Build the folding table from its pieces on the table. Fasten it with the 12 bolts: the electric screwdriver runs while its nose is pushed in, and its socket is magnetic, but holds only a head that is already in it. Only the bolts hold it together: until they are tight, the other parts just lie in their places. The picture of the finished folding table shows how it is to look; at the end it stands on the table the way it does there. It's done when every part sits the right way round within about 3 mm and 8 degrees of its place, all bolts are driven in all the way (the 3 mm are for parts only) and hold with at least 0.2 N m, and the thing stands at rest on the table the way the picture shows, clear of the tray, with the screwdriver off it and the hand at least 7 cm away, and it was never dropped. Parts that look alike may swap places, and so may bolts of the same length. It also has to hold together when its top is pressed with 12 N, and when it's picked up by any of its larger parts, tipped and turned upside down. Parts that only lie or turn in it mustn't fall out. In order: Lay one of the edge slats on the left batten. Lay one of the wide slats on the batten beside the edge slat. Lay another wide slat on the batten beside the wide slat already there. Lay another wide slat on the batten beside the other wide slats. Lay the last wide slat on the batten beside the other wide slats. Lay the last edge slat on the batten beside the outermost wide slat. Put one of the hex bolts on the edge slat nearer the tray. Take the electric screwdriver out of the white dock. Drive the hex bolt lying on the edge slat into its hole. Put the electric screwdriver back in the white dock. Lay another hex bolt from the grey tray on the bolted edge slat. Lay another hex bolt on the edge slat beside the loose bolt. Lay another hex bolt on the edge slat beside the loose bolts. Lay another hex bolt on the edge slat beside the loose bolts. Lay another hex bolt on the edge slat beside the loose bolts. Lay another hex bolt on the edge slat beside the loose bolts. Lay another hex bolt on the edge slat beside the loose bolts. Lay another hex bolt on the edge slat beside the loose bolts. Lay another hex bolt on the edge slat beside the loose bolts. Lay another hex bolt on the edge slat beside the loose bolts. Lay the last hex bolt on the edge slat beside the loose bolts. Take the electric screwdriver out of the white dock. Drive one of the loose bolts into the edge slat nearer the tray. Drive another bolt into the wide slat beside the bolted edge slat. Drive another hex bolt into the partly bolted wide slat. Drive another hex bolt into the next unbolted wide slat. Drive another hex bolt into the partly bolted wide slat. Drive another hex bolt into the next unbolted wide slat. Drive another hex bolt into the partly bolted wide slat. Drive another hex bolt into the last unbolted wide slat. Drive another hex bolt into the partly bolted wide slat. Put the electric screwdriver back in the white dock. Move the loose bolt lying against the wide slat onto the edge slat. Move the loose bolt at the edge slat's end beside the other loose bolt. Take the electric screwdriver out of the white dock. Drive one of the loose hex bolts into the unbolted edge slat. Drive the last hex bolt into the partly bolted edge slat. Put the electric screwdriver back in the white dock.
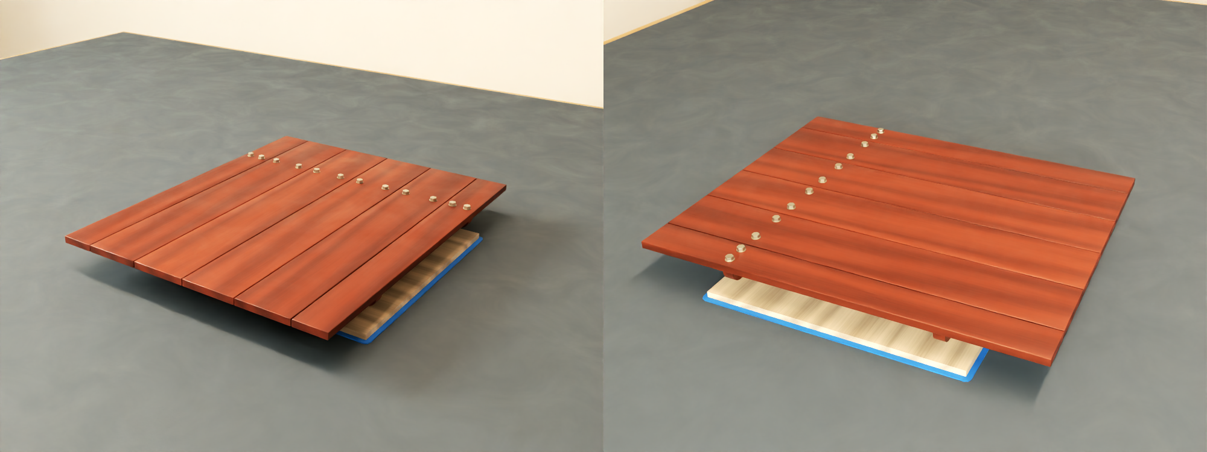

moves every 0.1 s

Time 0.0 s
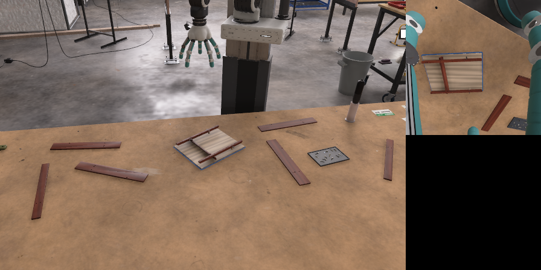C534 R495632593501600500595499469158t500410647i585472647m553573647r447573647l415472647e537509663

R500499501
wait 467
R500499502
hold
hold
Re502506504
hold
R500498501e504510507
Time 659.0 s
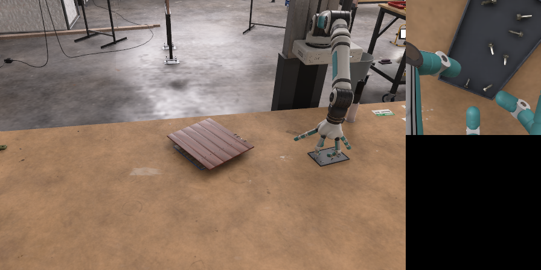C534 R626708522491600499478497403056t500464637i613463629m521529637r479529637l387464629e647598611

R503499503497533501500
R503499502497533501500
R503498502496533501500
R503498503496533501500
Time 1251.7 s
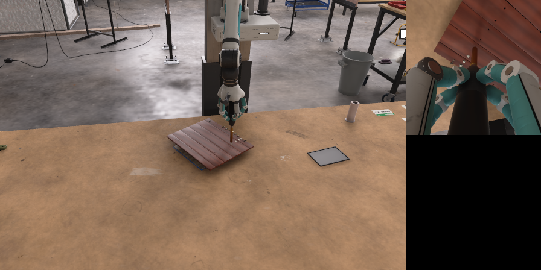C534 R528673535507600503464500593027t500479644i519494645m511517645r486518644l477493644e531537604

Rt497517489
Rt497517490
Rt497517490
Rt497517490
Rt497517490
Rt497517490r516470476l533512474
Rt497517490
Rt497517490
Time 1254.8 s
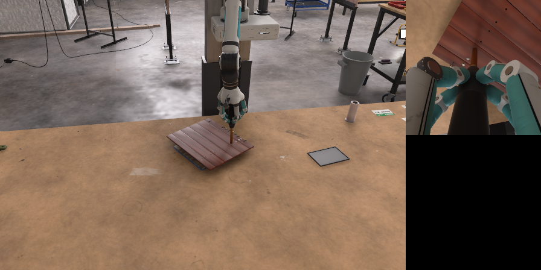C534 R528676535507600502464500593027t500479644i518493644m512516644r487519644l477494644e531539603

R500510504
hold
R500511504
hold
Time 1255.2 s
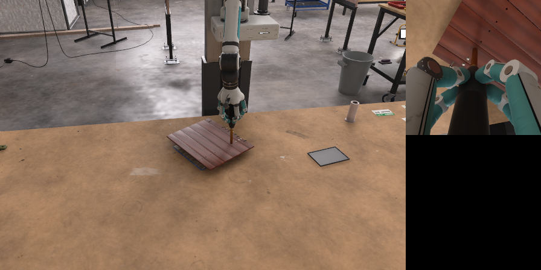C534 R528676535507600502464501593027t500479644i518493644m513516644r488519644l477494644e531539603

R500512505
hold
R500512504
hold
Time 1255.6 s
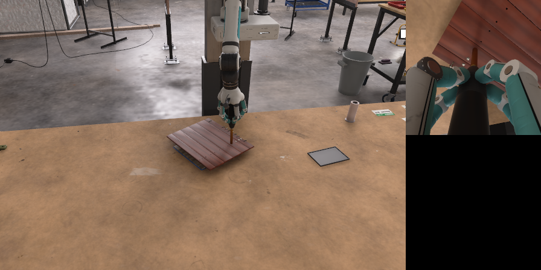C534 R528676535507600502464501593026t500479644i518493644m513516644r488519644l477494644e531539603

R500513503
hold
R500514504
hold
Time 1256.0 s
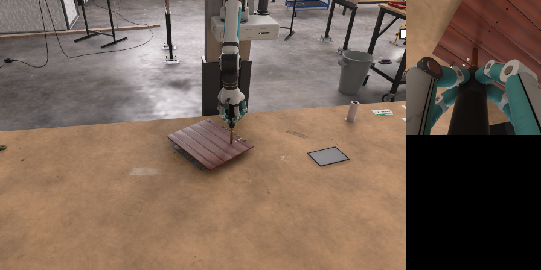C534 R528677535507600502464501593026t500479644i518493644m513516644r488520644l477494644e531540602

R500515505
hold
hold
hold
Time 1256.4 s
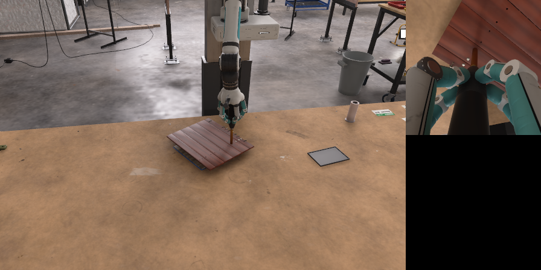C534 R528677535507600502464501593026t500479644i518493644m513516644r488520644l477494644e531540602

hold
hold
hold
hold
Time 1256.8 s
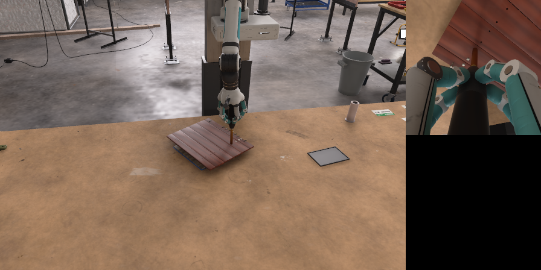C534 R528677535507600502464501593026t500479644i518493644m513516644r488520644l477494644e531540602

R500514504
hold
hold
hold
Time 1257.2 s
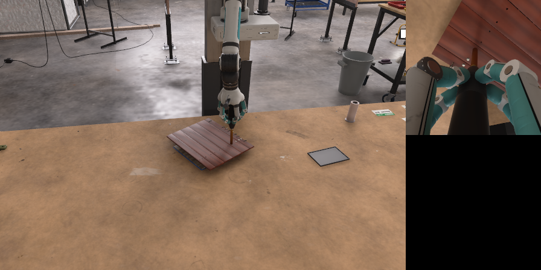C534 R528677535507600502464501593026t500479644i518493644m513516644r488520644l477494644e531540602

hold
hold
Rr510472482l531501481
Ri481518484m476488484l530493483
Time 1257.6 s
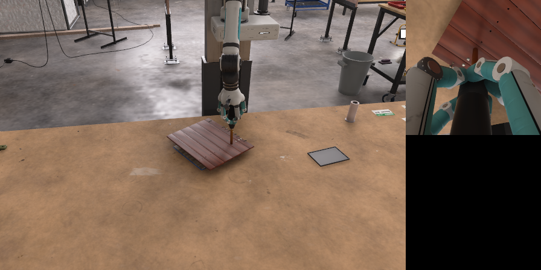C534 R529677535507600503463500593027t500480644i512484642m520505641r501523641l478508642e531540602

Rr502472485
hold
hold
hold
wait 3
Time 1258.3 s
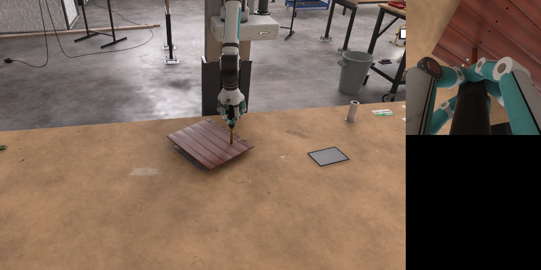C534 R528677535507600502464500593026t500480644i512484642m520506641r500523642l478507642e531540602

hold
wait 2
R500513504t500512493i486510490m486490490r506481490l521498489
Rt500503498i497503498m496498498r501495498l505499498
Rt500499500i501500500m500501500r499500500l500499500
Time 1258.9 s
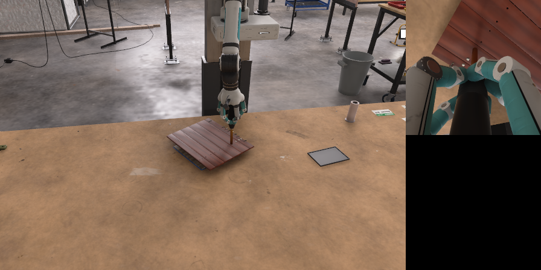C534 R528677535507600502464500593028t500479644i512483642m521506642r500524642l477507643e531540602

Rm500501500r499500500l500499500
Rt500499500m500501500r499500500l500499500
R500513504i501500500m500501500l500499500
Rt500497500i503499500m501503500r498501500l498498500
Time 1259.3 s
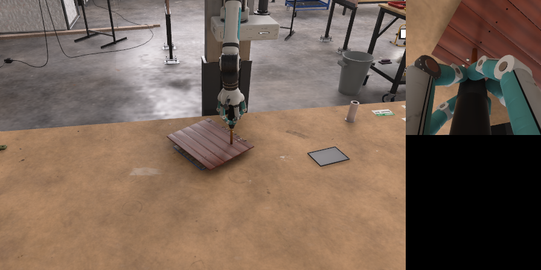C534 R528677535507600502464501593031t500477644i514483642m522507642r499525642l475507643e531540602

Rt500498500m501503500r498502500l498498500
Rt500499500i502500500l498498500
hold
R500512505
R500508505t500499500i505502501m500505501r496499501l499496501
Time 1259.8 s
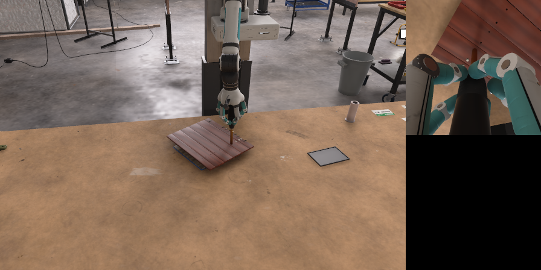C534 R528677535507600502464501593035t500475644i516483642m523510642r497527642l473505643e531540602

R500503505t500496502i508504503m498509503r491498503l499491503
R500497504t500495502i510505503m497511504r490499503l499490503
R500492502t500498502i505507503m495508504r491497503l501490503
R502494500501500501500t500503501i501506502m495503502r496495502l504495501
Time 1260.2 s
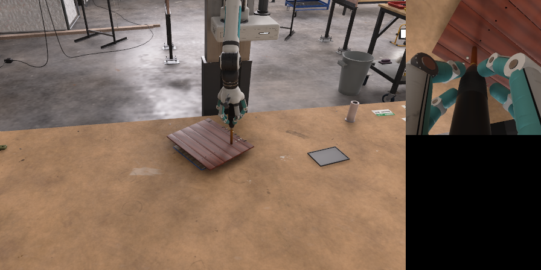C534 R528675535507600503464500593041t500471646i525489645m519521646r486525646l472494646e531538603

R504497499501500502500m496499501
R503500499t500504499i495502498m495495498r503494498l507501498
R500502500t500511495i484505492m489486492r510486492l517505492
R499504501t500500501i500500501m500501500r500500501l500500501
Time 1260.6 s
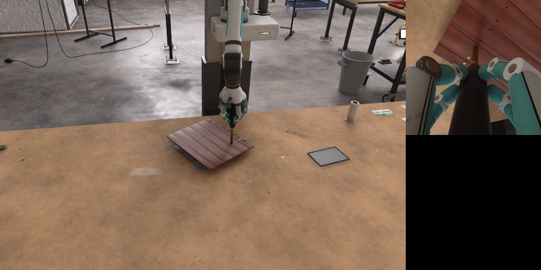C534 R529675535505600504464499593029t500477645i522493645m513518645r487518645l478493645e532539603

R499505501r498502502
Rm502503502
Rt500499500r499501500l499500500
Rt500502500i499500500r501499500l501501500
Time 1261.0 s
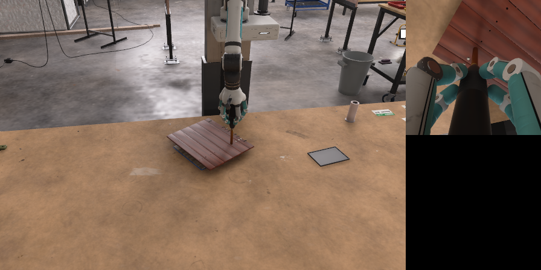C534 R529676535505600503464499593035t500475647i524492647m515521647r485520647l476492647e532539602

Rt500506500i495501500m497496500r503496500l505502500
R500500502t500509500i492503500m495493500r505493500l508503500
Rt500501499i495502499m494491499r501499499l501500499
Rt500509495i490503494m494492494r507491494l511503494
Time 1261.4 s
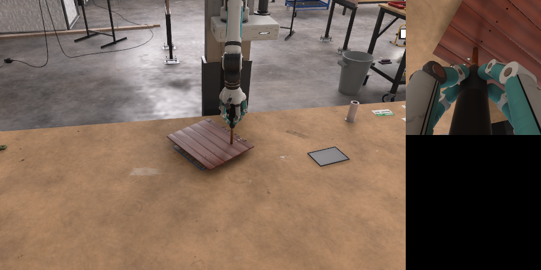C534 R529676535505600503464499593030t500477649i522493648m514518649r486519648l478493648e532539603

Rt500519489i477507485m486481485r515480485l524507485
Rt500527484i468511476m481473476r521471476l534511476
Rt500527483i467511476m480472476r521470475l535512475
R500500501
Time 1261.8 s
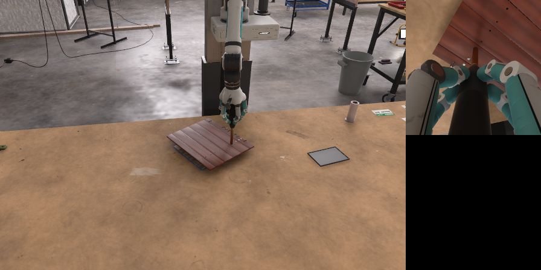C534 R529676535505600503464499593027t500479647i520494646m513517647r488518647l479493647e532539603

R500496502
R500492502
R500485501m479473476
R500480501r519470475
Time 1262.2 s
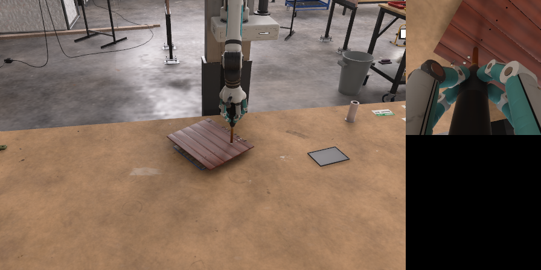C534 R530674535505600503464499593027t500479647i520493646m513517647r488518647l479493647e532537604

R500479501
R499480501i467510476
R499485500
hold
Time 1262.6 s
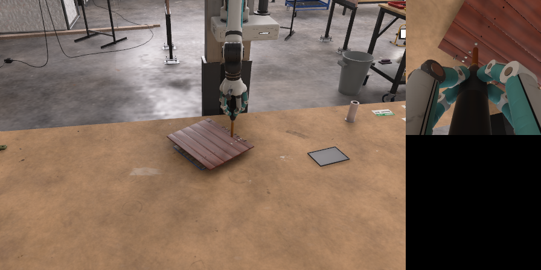C534 R529666535505600503464499593027t500479647i520494646m513517647r488518647l479493647e533533607

R500497501
R500498501
Rr519469475
hold
hold
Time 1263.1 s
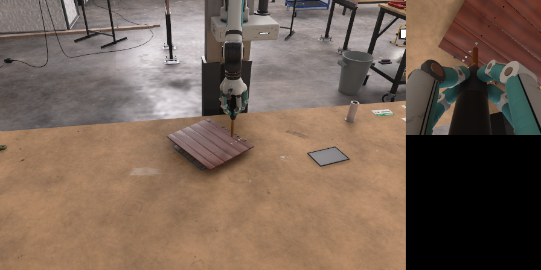C534 R530666535505600504464499593027t500479647i520494646m513517647r487518647l479493647e533533607

hold
hold
Rl534512475
hold
